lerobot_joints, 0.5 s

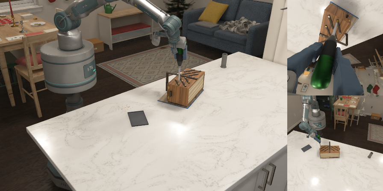R joints 10 55 62 34 71 -113, 735 13 1075, 1 53 -85, -100 2 0, 36. Torso joints 305. Base. Camera 1124 -1556 1674, -31 83 -47, 94 35 -1
{"j1.pos": 9.7, "j2.pos": 55.5, "j3.pos": 62.4, "j4.pos": 34.1, "j5.pos": 70.7, "j6.pos": -112.8, "grip.pos": 40, "t1.pos": 304.6, "forward.pos": 0.0, "left.pos": 0.0, "turn_left.pos": 0.0}

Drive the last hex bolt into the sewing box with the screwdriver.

{"j1.pos": 9.8, "j2.pos": 55.9, "j3.pos": 63.1, "j4.pos": 34.3, "j5.pos": 69.7, "j6.pos": -113.7, "grip.pos": 0, "t1.pos": 304.7, "forward.pos": 0.0, "left.pos": -0.1, "turn_left.pos": 0.0}
